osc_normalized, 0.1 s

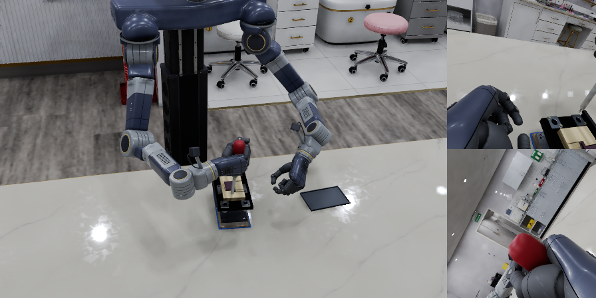R 472 -6 299, -73 66 17, 67 74 -1, 0, tips 35 62 103, 20 36 71, 6 36 68, -10 32 63, -22 31 60. L 507 85 122, -21 -76 -61, -97 22 7, 5, tips 18 -33 107, 18 -62 108, 6 -43 74, -10 -40 66, -21 -39 59. Base. Camera 1620 -558 1149, -76 32 -57, 38 93 2

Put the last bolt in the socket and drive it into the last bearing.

[-0.018, -0.029, -0.033, 0.009, -0.039, 0.011, 1.00, 0.000, 0.000, 0.000, 0.000, 0.000, 0.000, -0.009, 0.000, 0.000, 0.000, 0.000, 0.000, 0.003, 0.000, -0.006, -0.004, -0.003, 0.014, 0.074, -0.121, -0.107, 0.90, 0.000, 0.000, 0.000, 0.000, 0.000, 0.000, 0.000, 0.000, 0.000, 0.000, 0.000, 0.000, 0.000, 0.000, 0.000, 0.000, 0.000, 0.000]
